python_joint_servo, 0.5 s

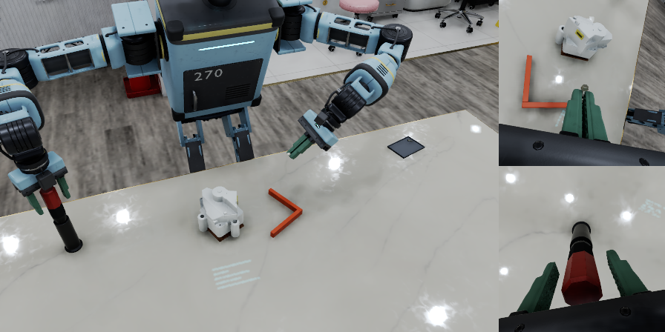R joints 96 87 -73 99 89 -88 -18, 411 -549 183, 0 0 -100, -50 87 0, 63. L joints 110 52 -98 112 -63 45 -28, 452 97 193, -3 -72 -69, -95 -20 25, 3. Torso joints 431. Camera 1219 -309 910, -70 25 -67, 34 94 0
right.servo_j([1.675, 1.519, -1.282, 1.727, 1.555, -1.543, -0.318])
right.gripper.move(0.063)
left.servo_j([1.925, 0.914, -1.702, 1.959, -1.100, 0.781, -0.485])
left.gripper.move(0.003)
torso.move(0.431)

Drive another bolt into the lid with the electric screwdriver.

right.servo_j([1.645, 1.521, -1.298, 1.728, 1.542, -1.490, -0.317])
left.gripper.move(0.000)
